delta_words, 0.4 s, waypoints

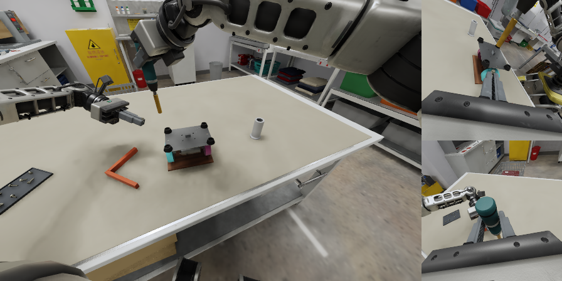R -163 85 397, -73 50 47, 54 0 84, 31. L -239 268 397, 92 36 -19, -9 -26 -96, 3. Base. Head 13 42. Camera 411, 0 67 75, 100 0 0

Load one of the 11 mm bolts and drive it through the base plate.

R near 1 tipaway 0 close 10 L right 46 up 4 away 6 tipaway 13 cw 6 tipright 9 close 3 B500500500 E500500
